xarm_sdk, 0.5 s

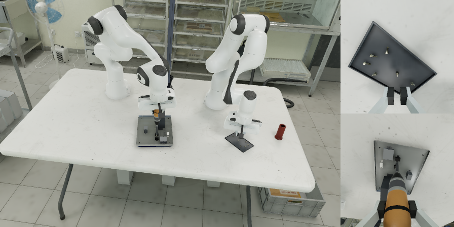R 498 8 210, -15 -6 -99, 33 -94 1, 35. L 416 490 45, 0 0 -100, -13 -99 0, 10. Camera 1648 196 1075, -80 -8 -60, -13 99 4
right.set_servo_cartesian([497.8, 8.2, 210.1, 179.6, 9.5, 19.4])
right.set_gripper_position(371)
left.set_servo_cartesian([416.4, 489.7, 44.8, 179.7, 0.2, -7.6])
left.set_gripper_position(101)

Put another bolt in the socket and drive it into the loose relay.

right.set_servo_cartesian([497.9, 8.2, 211.0, 179.6, 9.4, 19.3])
right.set_gripper_position(1)
left.set_servo_cartesian([415.6, 490.8, 40.5, 179.7, 0.3, -8.0])
left.set_gripper_position(104)
